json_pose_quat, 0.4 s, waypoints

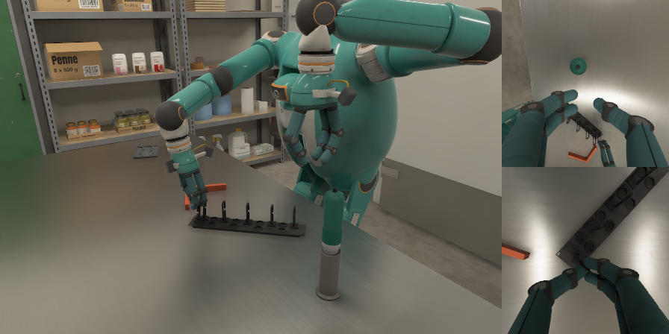R 522 98 833, -15 15 -98, -6 99 16, 0, tips 0 -7 144, 12 6 146, -12 5 145. L 425 433 1041, 0 0 -100, 100 0 0, 22, tips 0 20 145, 12 -19 147, -12 -18 146. Base. Camera 835 908 1259, -48 -80 -36, -86 52 -2
{"right": {"position": [0.522, 0.098, 0.833], "rotation": [0.073, 0.038, -0.994, -0.077], "gripper": 0.000, "thumb": [0.000, -0.007, 0.144], "index": [0.012, 0.006, 0.146], "middle": [-0.012, 0.005, 0.145]}, "left": {"position": [0.425, 0.433, 1.041], "rotation": [0.001, 0.707, 0.707, 0.000], "gripper": 0.022, "thumb": [0.000, 0.020, 0.145], "index": [0.012, -0.019, 0.147], "middle": [-0.012, -0.018, 0.146]}, "base": [0.000, 0.000, 0.000]}

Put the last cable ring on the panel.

{"right": {"position": [0.522, 0.099, 0.829], "rotation": [0.096, 0.030, -0.988, -0.115], "thumb": [0.000, -0.006, 0.143], "index": [0.012, 0.004, 0.145]}, "left": {"position": [0.424, 0.433, 1.041], "rotation": [-0.003, 0.706, 0.708, 0.001], "thumb": [0.000, 0.019, 0.145], "middle": [-0.012, -0.019, 0.146]}}
